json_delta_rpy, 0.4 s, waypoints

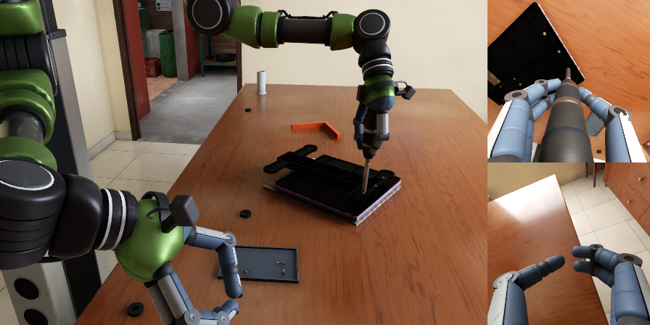R 441 -411 190, 75 -2 -66, -17 -97 -15, 10, tips 0 -14 130, 12 13 131, -12 13 131. L 621 119 167, -3 -1 -100, 35 -94 -1, 19, tips 0 19 145, 12 -19 145, -12 -15 145. Base. Camera 518 -727 511, -18 89 -42, 98 20 -2

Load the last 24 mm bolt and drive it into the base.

{"right": {"position": {"x": -0.1, "y": 0.0, "z": 0.1}, "grip": 0.07, "thumb": {"thumb_x": 0.0, "thumb_y": 0.8, "thumb_z": -0.1}, "index": {"index_x": 0.0, "index_y": 0.1, "index_z": -0.1}, "middle": {"middle_x": 0.0, "middle_y": -0.6, "middle_z": -0.1}}, "left": {"position": {"x": -1.0, "y": 0.1, "z": -12.1}, "grip": 0.03, "thumb": {"thumb_x": 0.0, "thumb_y": -31.5, "thumb_z": -16.9}, "index": {"index_x": 0.0, "index_y": 27.0, "index_z": -13.0}, "middle": {"middle_x": 0.0, "middle_y": 19.0, "middle_z": -8.1}}, "base": {"forward": 0.0, "left": 0.2, "turn_left": 0.0}}
